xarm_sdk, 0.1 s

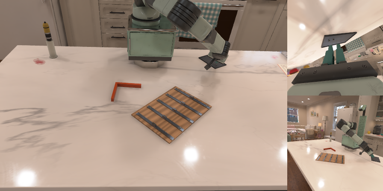R 67 386 54, -72 26 -64, -50 -84 22, 12. Camera 1155 -93 649, -78 5 -62, 3 100 4
arm.set_servo_cartesian([67.2, 386.3, 53.6, 161.0, 47.1, -45.1])
arm.set_gripper_position(113)

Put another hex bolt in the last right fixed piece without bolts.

arm.set_servo_cartesian([47.8, 393.1, 47.5, 174.8, 50.0, -26.7])
